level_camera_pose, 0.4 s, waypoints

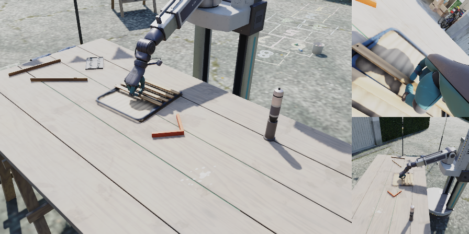R -169 833 1407, 8 100 6, -59 9 -80, 0, tips 18 35 104, 19 61 104, 7 32 71, -8 29 65, -17 31 58. Base. Camera 853, 1 56 83, 100 -1 0
R458708602508600506441509420000t500500500i500500500m500500500r500500500l500500500 B500500500

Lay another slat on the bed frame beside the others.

R458709602t500505498i501496498r500501499l501500501
